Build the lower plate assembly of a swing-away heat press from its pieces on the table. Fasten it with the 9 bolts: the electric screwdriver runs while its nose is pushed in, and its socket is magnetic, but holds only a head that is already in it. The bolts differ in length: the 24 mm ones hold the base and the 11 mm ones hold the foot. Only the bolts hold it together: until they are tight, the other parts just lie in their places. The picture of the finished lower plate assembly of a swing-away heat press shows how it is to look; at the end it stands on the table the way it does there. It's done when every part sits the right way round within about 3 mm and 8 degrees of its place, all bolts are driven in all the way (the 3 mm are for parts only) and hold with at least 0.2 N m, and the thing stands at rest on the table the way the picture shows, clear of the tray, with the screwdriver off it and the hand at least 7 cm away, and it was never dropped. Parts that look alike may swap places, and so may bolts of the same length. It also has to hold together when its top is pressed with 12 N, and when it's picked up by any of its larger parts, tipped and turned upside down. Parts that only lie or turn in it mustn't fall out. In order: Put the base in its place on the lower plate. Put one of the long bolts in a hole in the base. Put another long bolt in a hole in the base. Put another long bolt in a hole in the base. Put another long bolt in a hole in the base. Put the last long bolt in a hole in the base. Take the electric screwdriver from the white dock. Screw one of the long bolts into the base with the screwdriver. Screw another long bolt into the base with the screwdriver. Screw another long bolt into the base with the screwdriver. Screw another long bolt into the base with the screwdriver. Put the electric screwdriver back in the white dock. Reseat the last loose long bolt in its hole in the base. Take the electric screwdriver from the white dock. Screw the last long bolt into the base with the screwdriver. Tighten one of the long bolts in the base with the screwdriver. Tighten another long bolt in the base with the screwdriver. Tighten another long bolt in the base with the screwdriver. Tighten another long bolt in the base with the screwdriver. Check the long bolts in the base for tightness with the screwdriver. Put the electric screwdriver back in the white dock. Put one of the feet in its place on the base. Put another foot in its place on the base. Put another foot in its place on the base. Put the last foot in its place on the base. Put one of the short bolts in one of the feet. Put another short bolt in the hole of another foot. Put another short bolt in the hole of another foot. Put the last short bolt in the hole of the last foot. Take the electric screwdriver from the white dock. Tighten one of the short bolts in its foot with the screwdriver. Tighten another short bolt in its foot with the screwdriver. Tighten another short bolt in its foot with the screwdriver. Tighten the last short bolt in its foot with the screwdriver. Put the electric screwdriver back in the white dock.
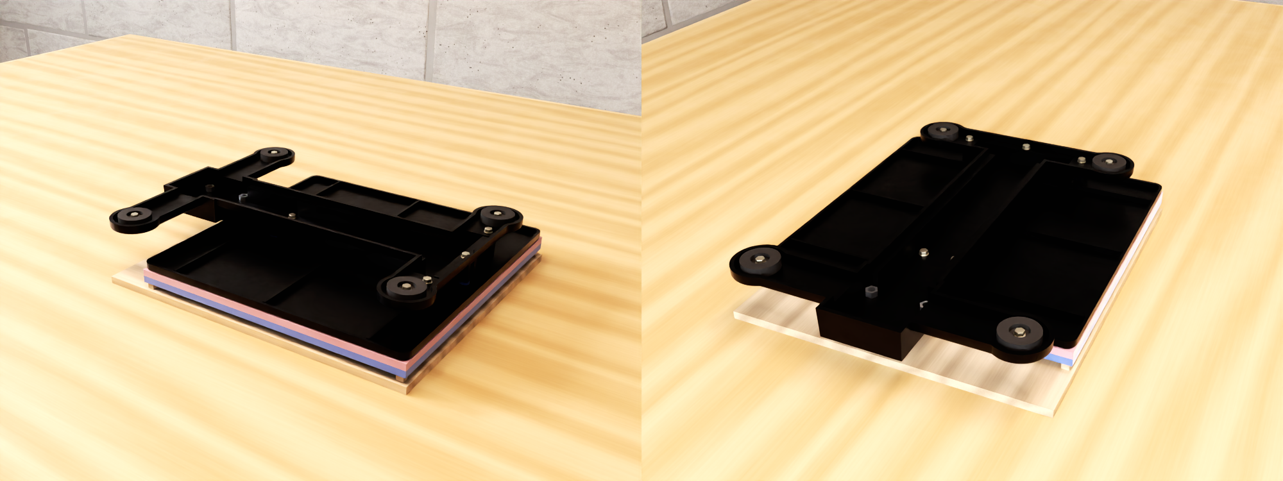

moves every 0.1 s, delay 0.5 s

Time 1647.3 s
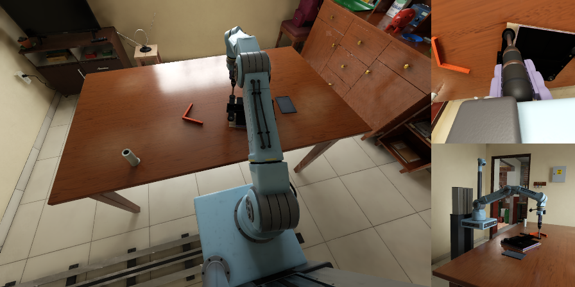C557 R522641447501600503597498524033e527575365

R523489495
R537495494
R544498493499500500500
R548499492
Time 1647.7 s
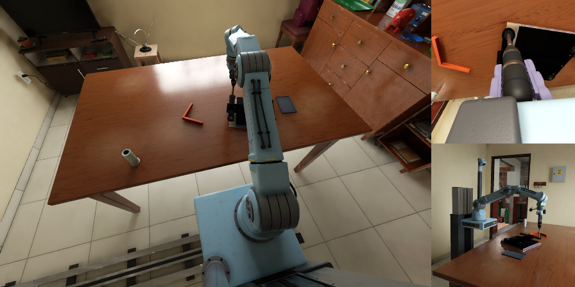C558 R522638446500600501597500524033e528575365

R549499492
R548499492500500500500
R549499492499500500500
R549500493
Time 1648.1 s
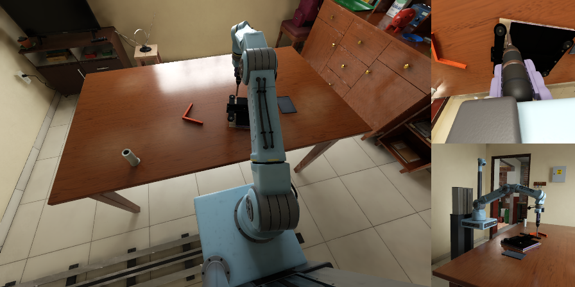C558 R536636444500600501597500524033e535570363

R548500493
R545499492500500500500
R540499493
R529501495
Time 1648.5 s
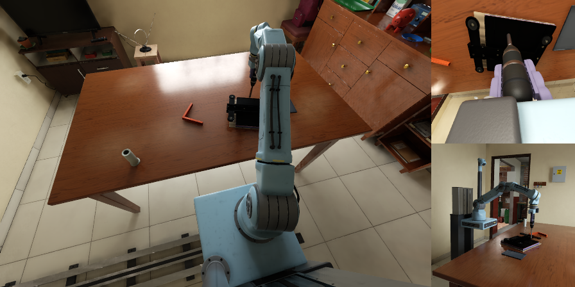C558 R557636441499600500597501524033e547567361

R516503497
R507502499
hold
R501500500
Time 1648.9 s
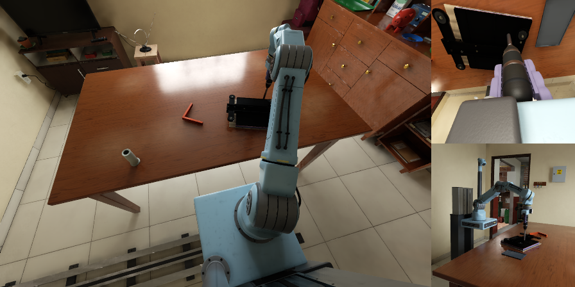C558 R574636438499600499597501524033e557568360

hold
hold
hold
hold
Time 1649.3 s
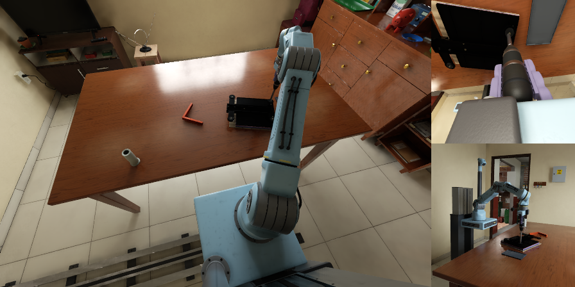C558 R581637437499600499597501524033e560569360

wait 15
R501498501
R501498503
hold
R500499502
hold
hold
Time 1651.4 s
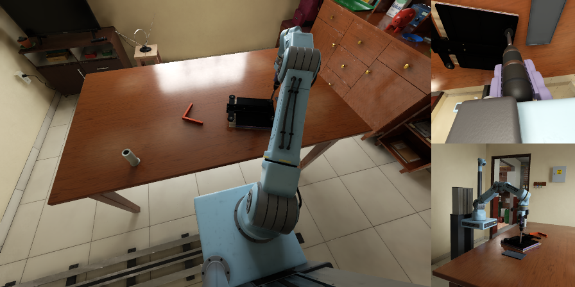C558 R581637437499600499597501524033e560569360

hold
hold
hold
hold
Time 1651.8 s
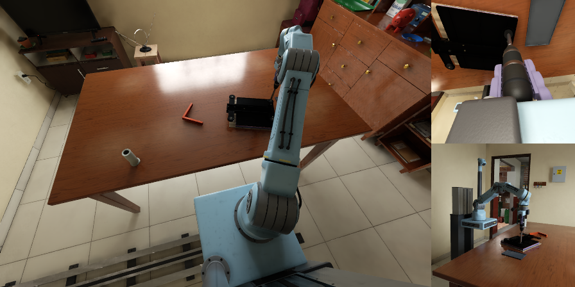C558 R581637438499600499597501524033e560571361

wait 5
R500500500
R500502500
R500504500
R500504499
R500503499
R500504500
hold
hold
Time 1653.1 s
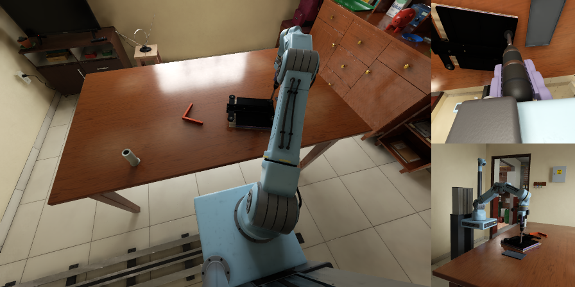C558 R581638438499600499597501524033e560571361

hold
hold
hold
R501504500
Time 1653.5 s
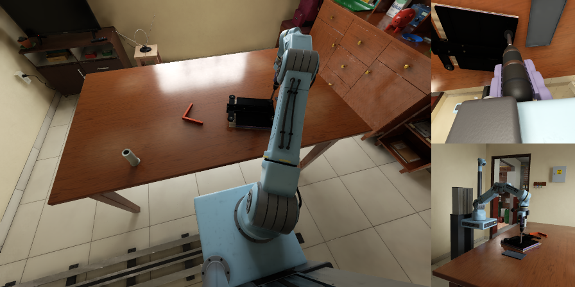C557 R581638438499600499597501524033e560571361

hold
R501503500
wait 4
R500504501
hold
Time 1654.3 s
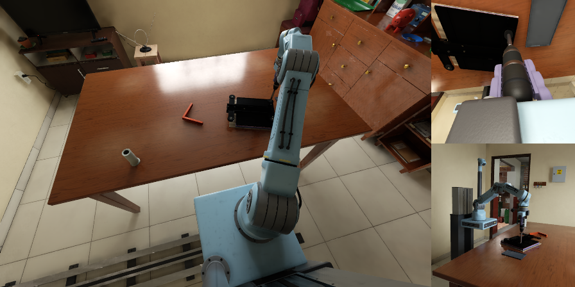C557 R581638438499600500597501524033e560571361

R500503500500500500500
hold
hold
hold
hold
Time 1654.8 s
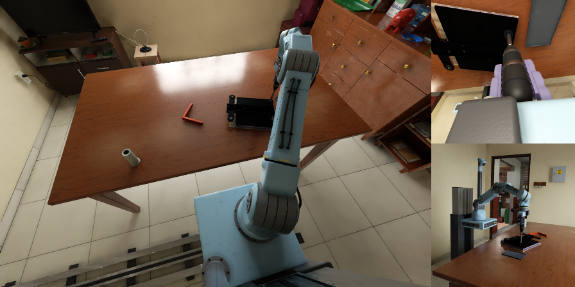C557 R581639438499600499597501524033e560571361

hold
hold
R500504501
hold
hold
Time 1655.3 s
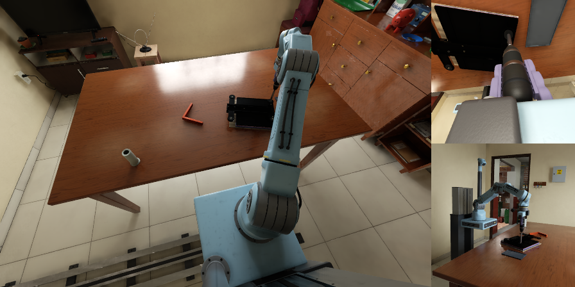C557 R581638438499600499597501524033e560571361

hold
hold
R501503501
hold
hold
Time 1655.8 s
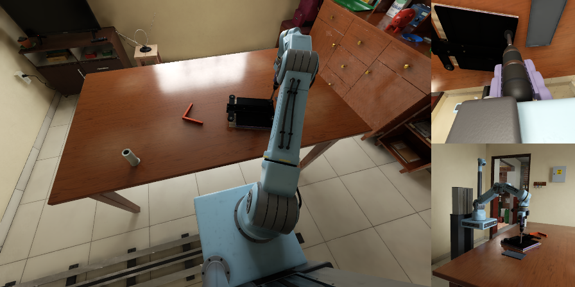C557 R581639438499600499597501524033e560571361

R500504501500500500500
hold
hold
hold
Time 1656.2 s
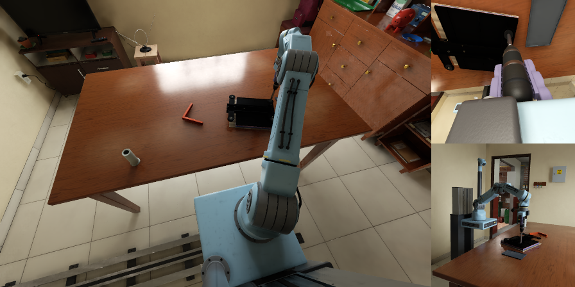C557 R581639438499600499597501524033e560572361

hold
hold
hold
R500503500
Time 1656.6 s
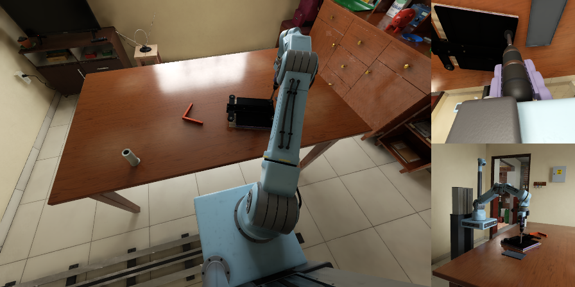C557 R581639438499600499597501524033e560572362

hold
hold
hold
hold
